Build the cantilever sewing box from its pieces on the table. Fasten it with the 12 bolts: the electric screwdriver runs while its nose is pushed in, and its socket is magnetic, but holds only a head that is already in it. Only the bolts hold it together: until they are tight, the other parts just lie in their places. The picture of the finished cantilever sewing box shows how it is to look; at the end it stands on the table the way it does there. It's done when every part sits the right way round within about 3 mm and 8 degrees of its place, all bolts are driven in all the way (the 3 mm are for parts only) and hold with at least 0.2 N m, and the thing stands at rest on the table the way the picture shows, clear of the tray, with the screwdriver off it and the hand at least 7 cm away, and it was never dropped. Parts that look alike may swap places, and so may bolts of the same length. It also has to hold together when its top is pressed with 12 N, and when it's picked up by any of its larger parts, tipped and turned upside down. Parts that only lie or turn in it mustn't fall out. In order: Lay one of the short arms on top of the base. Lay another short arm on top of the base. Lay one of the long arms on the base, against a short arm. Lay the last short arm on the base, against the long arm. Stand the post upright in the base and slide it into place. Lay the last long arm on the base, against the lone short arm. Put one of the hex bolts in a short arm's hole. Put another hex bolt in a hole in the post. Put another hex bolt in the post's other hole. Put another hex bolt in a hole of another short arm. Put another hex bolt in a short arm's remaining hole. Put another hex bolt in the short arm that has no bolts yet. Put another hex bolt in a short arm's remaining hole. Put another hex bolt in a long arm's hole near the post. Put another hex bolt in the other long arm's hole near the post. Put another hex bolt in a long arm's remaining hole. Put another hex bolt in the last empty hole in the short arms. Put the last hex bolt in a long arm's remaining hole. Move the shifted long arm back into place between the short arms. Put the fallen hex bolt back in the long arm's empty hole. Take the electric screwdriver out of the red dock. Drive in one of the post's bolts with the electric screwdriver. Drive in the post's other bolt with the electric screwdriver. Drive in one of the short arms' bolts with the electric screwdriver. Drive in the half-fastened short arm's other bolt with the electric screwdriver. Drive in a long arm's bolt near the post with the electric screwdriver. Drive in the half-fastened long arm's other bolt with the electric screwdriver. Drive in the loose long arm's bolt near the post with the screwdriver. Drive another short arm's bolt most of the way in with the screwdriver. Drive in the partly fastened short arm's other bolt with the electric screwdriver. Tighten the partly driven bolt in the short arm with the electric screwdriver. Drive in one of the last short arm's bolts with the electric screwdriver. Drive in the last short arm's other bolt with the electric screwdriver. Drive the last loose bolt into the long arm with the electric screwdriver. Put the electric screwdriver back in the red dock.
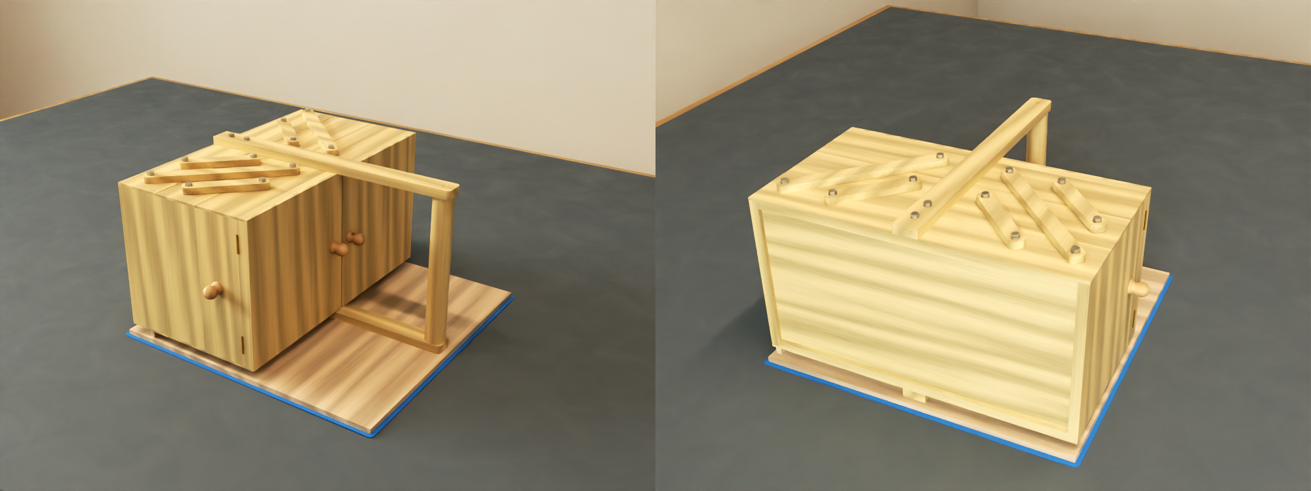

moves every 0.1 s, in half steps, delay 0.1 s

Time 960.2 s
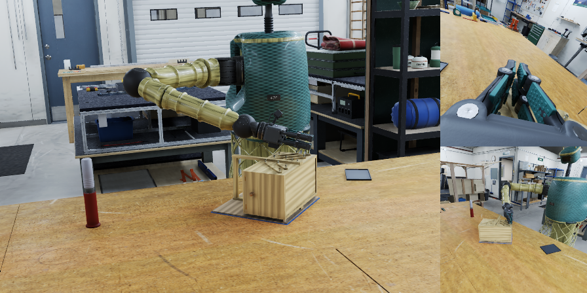C513 R573603705592522469469494405006e419552776

R502500500
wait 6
R500502500
hold
R500502502
R500502502
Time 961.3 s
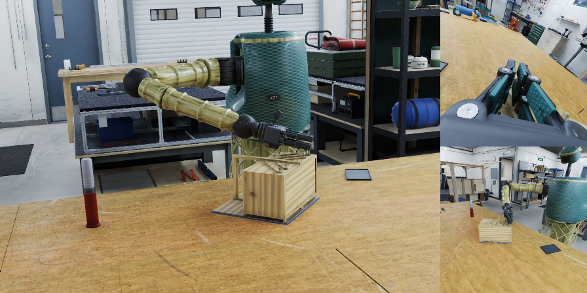C513 R573603705592522469469494405006e419552776

R500504500
hold
R502504500
hold
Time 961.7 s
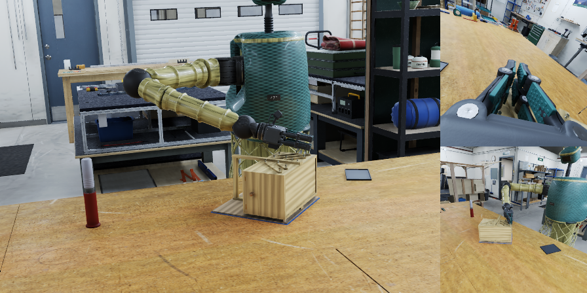C513 R573603705593522469470494405006e419553776

hold
hold
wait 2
Re504488497
hold
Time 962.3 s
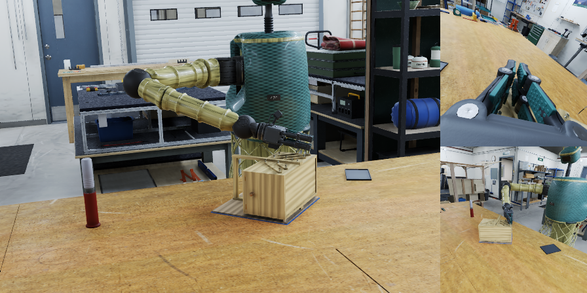C513 R573603705592522469469494405006e419553777

hold
hold
hold
hold
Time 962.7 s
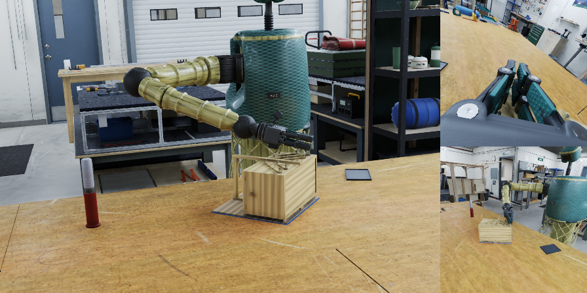C513 R573603705592522469469494405006e419552776

hold
R500502500
hold
hold
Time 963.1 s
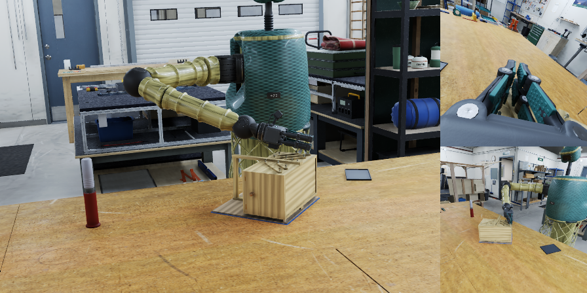C513 R573603705593522469469494405006e420551776

hold
hold
R502502500
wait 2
R502502502
hold
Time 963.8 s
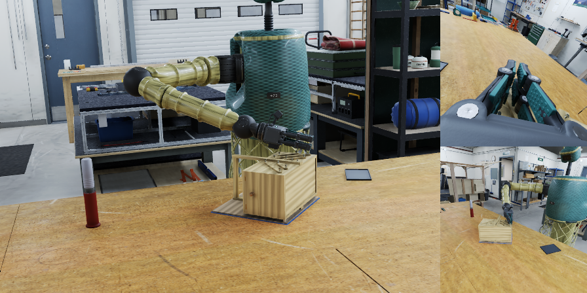C513 R573603705592522469469494405006e420551776

R500504502
R500502502
hold
R500502500
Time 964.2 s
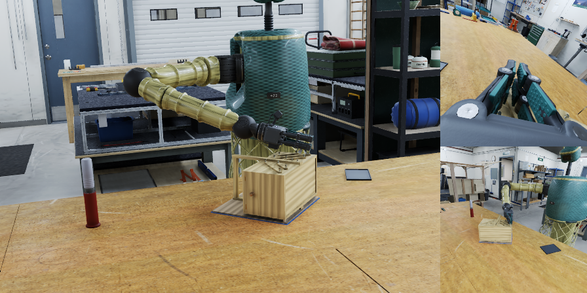C513 R573603705593522469469494405006e419552776

hold
hold
hold
hold
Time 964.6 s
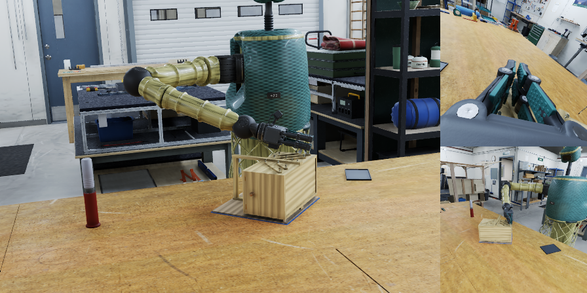C513 R573603705593522469470494405006e420551776

hold
Re504482497
hold
hold
hold
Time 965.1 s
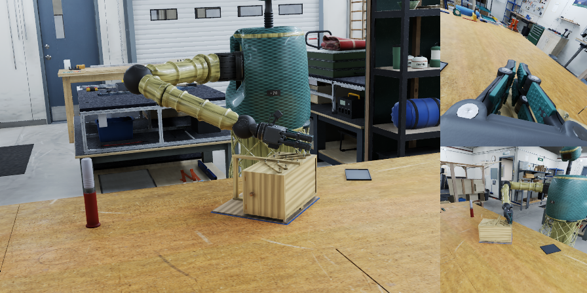C513 R573604705592522469470494405006e420549776

hold
R501502504
hold
R500502502
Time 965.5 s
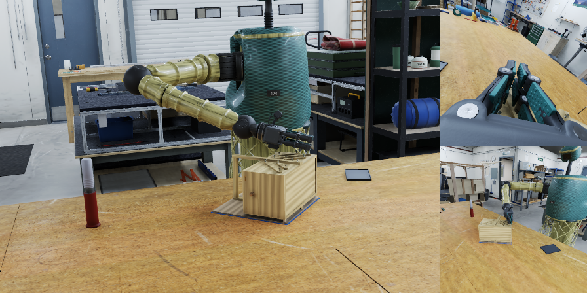C513 R573604705592522469469494405006e420549776

hold
R498502500
hold
R498502498
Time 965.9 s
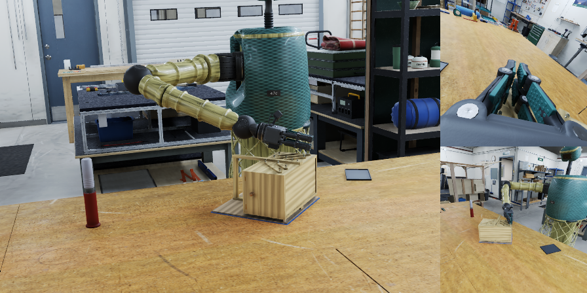C513 R573604705593522469470494405006e420549776

hold
R500502498
hold
hold
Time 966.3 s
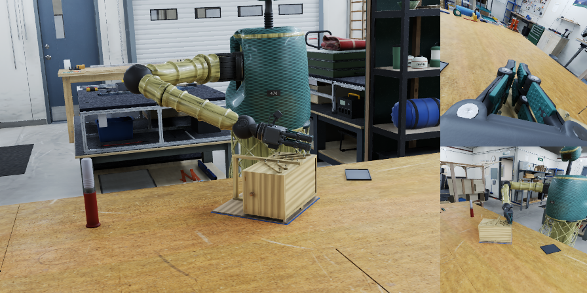C513 R573604705593522469470494405006e420549776

hold
Re504490497
hold
hold
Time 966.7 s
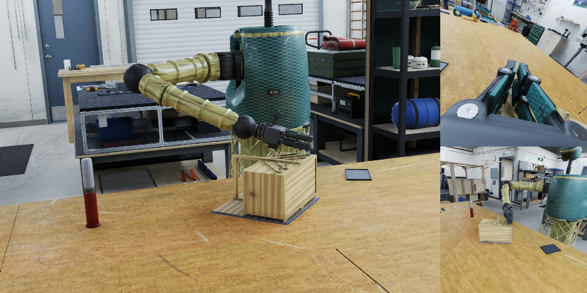C513 R573604705593522469470494405006e420548775

hold
hold
hold
R502500500
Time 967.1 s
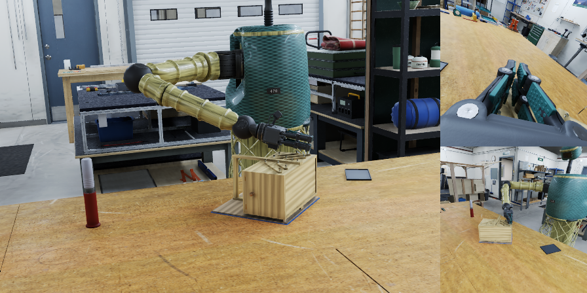C513 R573604705593522469470494405006e421548775

hold
R504500499
hold
hold
R504502501
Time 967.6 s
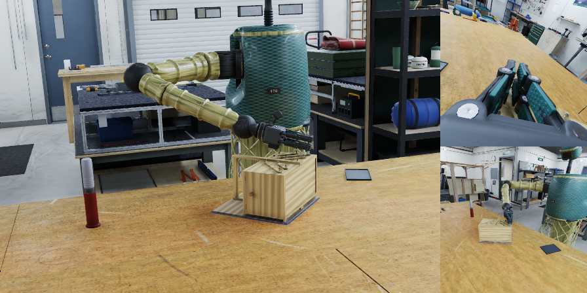C513 R573604705592522469469494405006e421547775

hold
hold
hold
hold
